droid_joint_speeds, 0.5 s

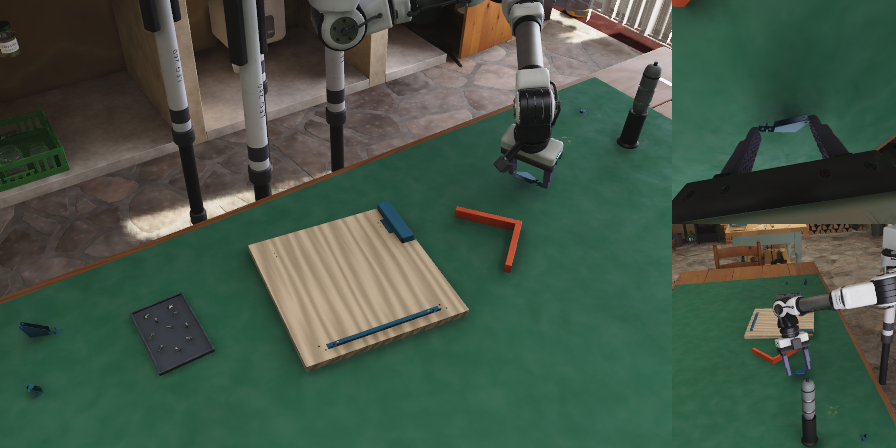R joints -47 104 104 110 92 91 31, 707 37 35, 0 36 -93, -100 3 1, 67. Torso joints 549. Base. Camera 1009 -1105 896, -43 61 -67, 82 58 0

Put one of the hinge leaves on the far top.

[-0.56, -0.45, -0.36, -0.15, -0.53, -0.32, 0.73, 0.41, -0.004, 0.000, 0.000, 0.000]
